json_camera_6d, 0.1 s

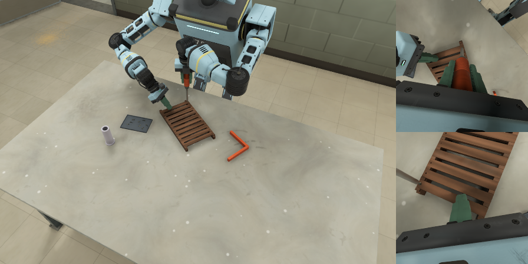R -156 -136 1526, 55 72 42, -43 68 -59, 0. L -59 -267 1458, -1 64 77, 100 2 0, 29. Base. Camera 1118, 0 -65 -76
{"right": {"position": [-0.156, -0.136, 1.526], "rotation": [0.711, -0.140, -0.689, -0.435, 0.683, -0.587], "gripper": 0.000}, "left": {"position": [-0.059, -0.267, 1.458], "rotation": [0.018, -0.765, 0.644, 1.000, 0.020, -0.004], "gripper": 0.029}, "base": [0.000, 0.000, 0.000]}

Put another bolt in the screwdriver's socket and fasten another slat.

{"right": {"position": [-0.156, -0.137, 1.526], "rotation": [0.714, -0.133, -0.687, -0.435, 0.686, -0.584], "gripper": 0.009}, "left": {"position": [-0.059, -0.276, 1.448], "rotation": [0.019, -0.765, 0.644, 1.000, 0.020, -0.006], "gripper": 0.000}, "base": [0.000, 0.000, 0.000]}
